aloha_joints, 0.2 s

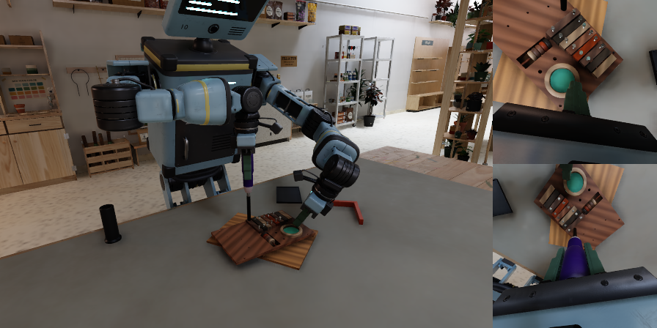R joints 107 21 -91 111 -94 89 36, 394 -35 198, 0 0 -100, 81 -58 0, 34. L joints 82 14 -76 56 94 -91 -111, 490 75 44, -46 -27 -85, -50 86 0, 0. Torso joints 456. Base. Camera 1022 -445 472, -80 51 -31, 55 83 -3
[1.437, 0.251, -1.327, 0.981, 1.642, -1.596, -1.944, 0.00, 1.862, 0.363, -1.589, 1.943, -1.644, 1.554, 0.635, 0.31, 0.456, 0.000, 0.000, 0.000]

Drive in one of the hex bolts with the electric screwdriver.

[1.430, 0.248, -1.333, 0.973, 1.633, -1.586, -1.948, 0.00, 1.866, 0.361, -1.587, 1.929, -1.640, 1.555, 0.536, 0.18, 0.456, 0.000, 0.000, 0.000]
